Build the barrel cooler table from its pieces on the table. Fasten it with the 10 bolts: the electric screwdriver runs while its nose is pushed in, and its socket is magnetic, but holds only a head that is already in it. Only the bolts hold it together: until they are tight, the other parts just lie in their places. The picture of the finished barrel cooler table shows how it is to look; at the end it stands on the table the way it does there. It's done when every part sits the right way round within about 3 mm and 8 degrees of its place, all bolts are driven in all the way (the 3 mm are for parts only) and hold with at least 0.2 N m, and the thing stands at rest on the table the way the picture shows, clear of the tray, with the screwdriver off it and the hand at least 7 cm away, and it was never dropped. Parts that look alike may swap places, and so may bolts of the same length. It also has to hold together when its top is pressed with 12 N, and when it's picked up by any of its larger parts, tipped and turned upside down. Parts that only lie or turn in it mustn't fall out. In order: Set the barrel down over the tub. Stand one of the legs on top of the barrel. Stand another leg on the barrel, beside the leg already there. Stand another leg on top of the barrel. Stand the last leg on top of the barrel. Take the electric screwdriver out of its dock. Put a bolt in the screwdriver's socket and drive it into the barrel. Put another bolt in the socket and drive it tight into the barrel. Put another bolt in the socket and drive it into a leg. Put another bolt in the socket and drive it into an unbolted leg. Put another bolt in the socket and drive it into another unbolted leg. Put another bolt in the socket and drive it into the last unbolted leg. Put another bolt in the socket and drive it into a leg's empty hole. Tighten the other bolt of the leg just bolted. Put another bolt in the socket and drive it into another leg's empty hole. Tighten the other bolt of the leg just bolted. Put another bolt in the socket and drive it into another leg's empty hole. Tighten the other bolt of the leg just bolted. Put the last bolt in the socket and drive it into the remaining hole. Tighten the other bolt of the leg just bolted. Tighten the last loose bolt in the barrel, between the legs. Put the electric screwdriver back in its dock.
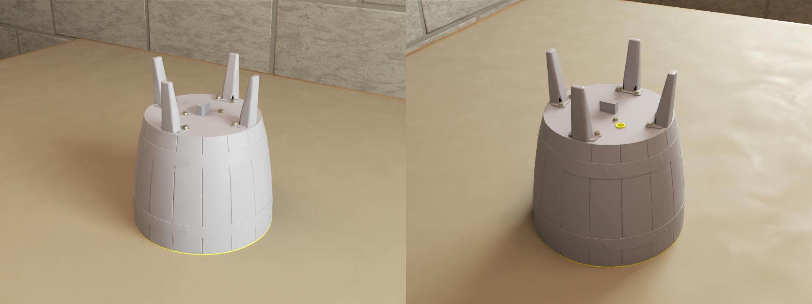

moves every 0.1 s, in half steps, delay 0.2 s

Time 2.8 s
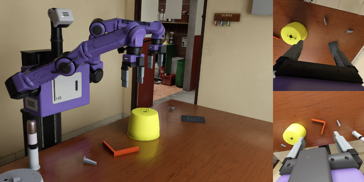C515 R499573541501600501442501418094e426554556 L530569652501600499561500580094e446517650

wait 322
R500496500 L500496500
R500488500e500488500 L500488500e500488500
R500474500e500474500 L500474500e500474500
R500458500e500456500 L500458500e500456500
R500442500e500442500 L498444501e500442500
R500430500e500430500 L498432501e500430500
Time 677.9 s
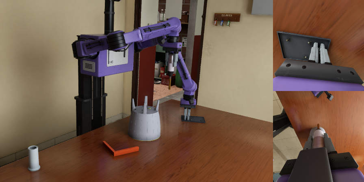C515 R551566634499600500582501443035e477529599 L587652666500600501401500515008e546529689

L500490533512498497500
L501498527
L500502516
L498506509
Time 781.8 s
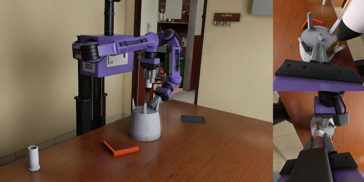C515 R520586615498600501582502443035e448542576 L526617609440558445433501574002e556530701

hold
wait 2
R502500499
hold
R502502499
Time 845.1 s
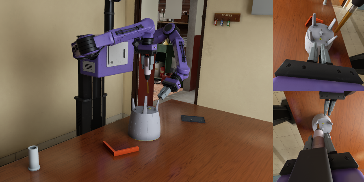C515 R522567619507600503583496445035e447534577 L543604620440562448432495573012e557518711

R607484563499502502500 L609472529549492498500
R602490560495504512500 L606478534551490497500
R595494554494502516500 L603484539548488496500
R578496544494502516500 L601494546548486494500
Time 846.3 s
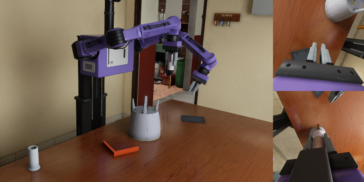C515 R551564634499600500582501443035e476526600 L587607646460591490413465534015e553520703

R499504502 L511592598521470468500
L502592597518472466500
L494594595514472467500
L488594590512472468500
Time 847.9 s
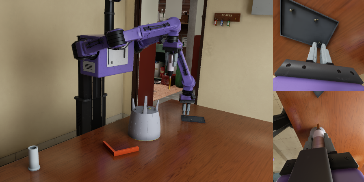C515 R551565634499600500582501443035e477527600 L587649680499600502400500495015e549522696

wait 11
L500500500
L499500496
L500500492
L499500488
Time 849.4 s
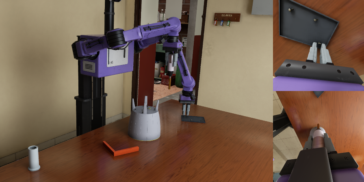C515 R551566634499600500582501443035e477527600 L587650680499600502400500495015e549523696

L498502486
L498502486
L498502486
L498502486
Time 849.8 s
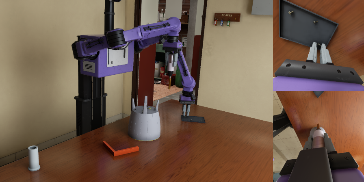C515 R551566634499600500582501443035e477527600 L587650678499600502400500495015e549524695

L499502490
L498504494
L499504498
L498504501
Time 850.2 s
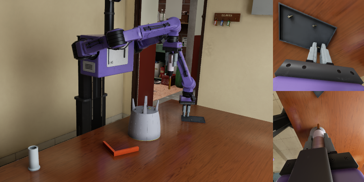C515 R551566634499600500582501443035e477527600 L587651676499600502400500494015e548525694

L498504501
L498506501
hold
L500506500
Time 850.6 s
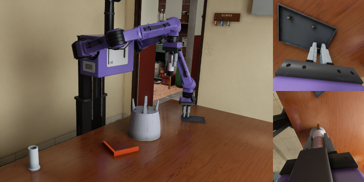C515 R551566634499600500582501443035e477527600 L587651676499600502400500495015e548525694

L501504502
L501504502
L501504502
hold
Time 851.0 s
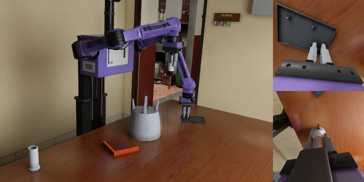C515 R551566634499600500582501443035e477527600 L587652676499600502400499495015e548526694

L500504500
hold
L500502500
L500504500
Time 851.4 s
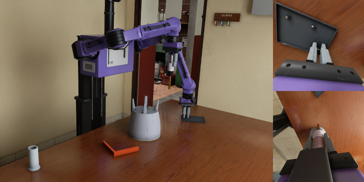C515 R551565634499600500582501443035e477527600 L587653676500600501400500495015e549527694

hold
L500500500
hold
hold
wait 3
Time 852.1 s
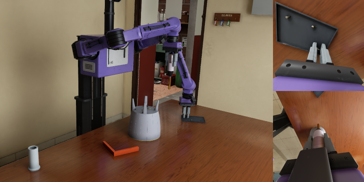C515 R551565634499600500582501443035e477527600 L587653676499600501400500495015e549527694

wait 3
L500500500500500500497
hold
hold
L498500501500500500497
hold
hold
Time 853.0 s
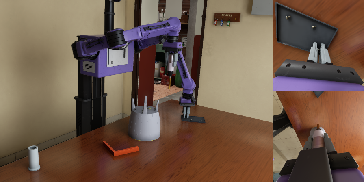C515 R551565634499600500582501443035e477527600 L587653676499600502400499495012e549527694

hold
hold
L500500500500500500496
L500500500500500500509
hold
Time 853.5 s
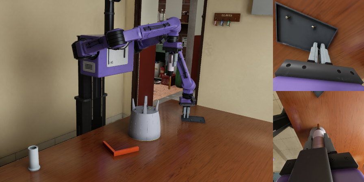C515 R551566634499600500582501443035e477527600 L587653676499600501400500495010e549527694

hold
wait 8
L501500498
L510496489
L521494478
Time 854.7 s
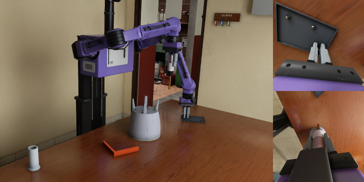C515 R551565634499600500582501443035e477527600 L587653676499600501400500495011e549527694

L526494475
L527498476
L517502485
L508504492
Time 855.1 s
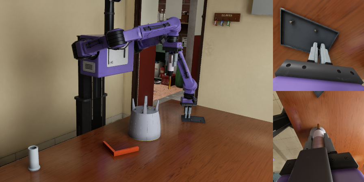C515 R551566634499600500582501443035e477527600 L589652673499600502400499495011e548528693

L503502497
hold
hold
hold
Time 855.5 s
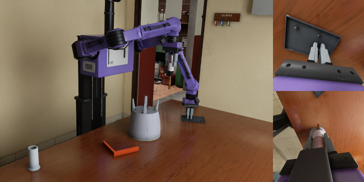C515 R551566634499600500582501443035e477527600 L591653671499600501400499495011e549530693

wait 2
L500500500500500500515
L500500500500500500506
hold
L498500501499500498497
hold
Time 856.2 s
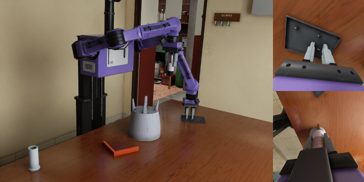C515 R551566634499600500582501443035e477527600 L592653671499600501400499495024e549530693

L498500501500500500497
hold
hold
hold
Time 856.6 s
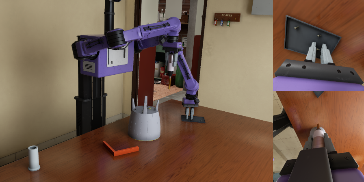C515 R551565634499600500582501443035e477527600 L591653671500600501400500495017e549530692

hold
hold
hold
hold
hold
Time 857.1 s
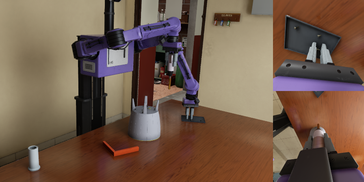C515 R551566634499600500582501443035e477527600 L591653671499600501400500495017e549530693

hold
hold
hold
hold
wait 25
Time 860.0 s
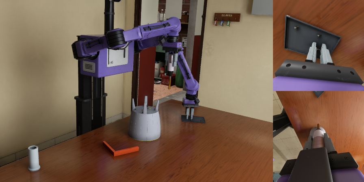C515 R551566634499600500582501443035e477527600 L591653671499600501400500495017e549530693

L500498500
L500488500498500499500
L502474499495498497500
L501470498486494495500
L501478496477490491497
L500488492468488488509
